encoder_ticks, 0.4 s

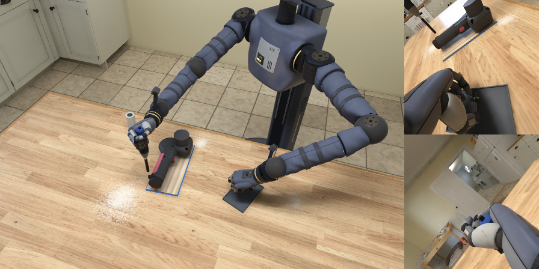R joints 67 -8 -53 36 143 -8 -10, 773 174 282, 18 98 3, 98 -18 8, 0, tips 37 65 102, 20 37 70, 5 36 70, -9 32 68, -22 30 67. L joints 83 76 -108 100 112 -35 -38, 478 335 25, -7 -6 -100, -68 73 0, 6, tips 18 -32 106, 18 -63 107, 6 -43 74, -10 -40 66, -21 -39 60. Torso joints 627. Base. Camera 992 855 1016, -38 -60 -70, -84 53 0
2815,1962,1449,2462,3675,1957,1929,0,37,65,102,20,37,70,5,36,70,-9,32,68,-22,30,67,2987,2910,819,3189,3325,1646,1617,6,18,-32,106,18,-63,107,6,-43,74,-10,-40,66,-21,-39,60,627,0,0,2048

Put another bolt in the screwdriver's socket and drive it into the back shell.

2819,1965,1437,2465,3675,1961,1938,0,34,74,97,22,43,55,5,45,53,-11,42,46,-21,38,45,2957,2790,879,3003,3515,1358,1172,7,18,-31,106,18,-63,107,6,-43,74,-10,-40,66,-21,-39,60,628,0,0,2048
